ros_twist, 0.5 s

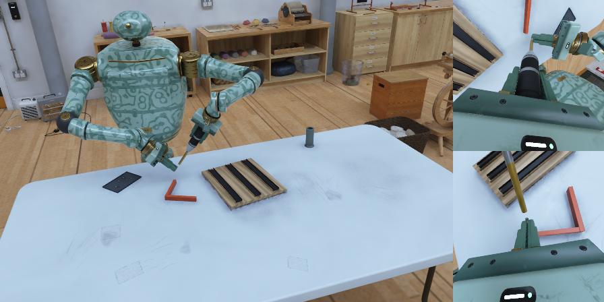R 398 155 82, 6 72 -69, 100 -9 0, 2. L 402 268 222, -30 -49 -82, -24 -79 56, 37. Base. Camera 1844 425 893, -89 -2 -46, 0 100 -5

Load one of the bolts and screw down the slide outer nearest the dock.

right_twist: {linear: {x: 0.000, y: -0.001, z: 0.003}, angular: {x: 0.00, y: 0.00, z: 0.00}}
right_gripper: {position: 0.000}
left_twist: {linear: {x: -0.001, y: -0.009, z: -0.011}, angular: {x: 0.00, y: 0.00, z: 0.00}}
left_gripper: {position: 0.027}
cmd_vel: {linear: {x: 0.000, y: 0.000}, angular: {z: 0.000}}
